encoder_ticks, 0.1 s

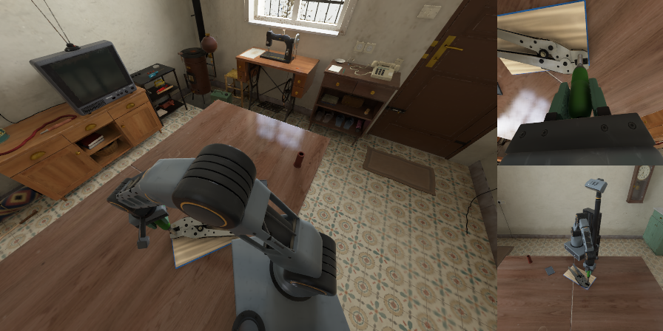R joints -65 33 96 1 51 46, 266 441 197, 0 0 -100, -33 95 0, 31. Torso joints 518. Base. Camera 15 156 779, 61 -8 -78, -13 -99 0
1308,2418,3141,2057,2626,2573,31,518,0,0,2048

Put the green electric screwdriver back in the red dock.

1309,2400,3144,2060,2642,2571,0,518,0,0,2048
